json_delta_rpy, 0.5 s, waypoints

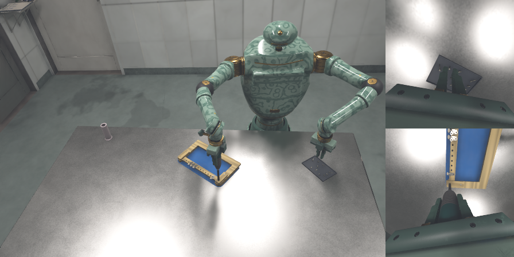R 656 -333 183, 1 -1 -100, -93 38 -1, 35. L 511 192 49, 0 1 -100, 65 76 1, 11. Base. Camera 1646 -252 1282, -74 -13 -66, -8 99 -11

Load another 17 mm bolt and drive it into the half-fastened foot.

{"right": {"position": {"x": -0.5, "y": -0.5, "z": -7.2}, "rotation": {"roll": -0.1, "pitch": 0.7, "yaw": 0.0}, "grip": 0.23}, "left": {"position": {"x": 0.8, "y": -0.4, "z": -0.5}, "rotation": {"roll": 0.0, "pitch": 0.1, "yaw": 0.0}}, "base": {"forward": 0.0, "left": 0.1, "turn_left": 0.0}}
